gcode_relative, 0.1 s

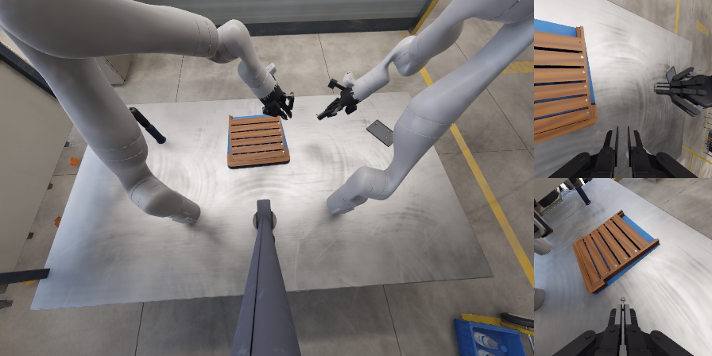R 411 -278 184, 1 61 -79, 83 -44 -33, 2. L 367 -105 252, 0 -54 -84, 0 -84 54, 12. Camera -104 -3 800, 36 -2 -93, -6 -100 0

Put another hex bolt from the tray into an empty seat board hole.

T1 G91 G1 X-1.9 Y21.7 Z5.4 A1.8 B-4.1 C4.4 S1.2
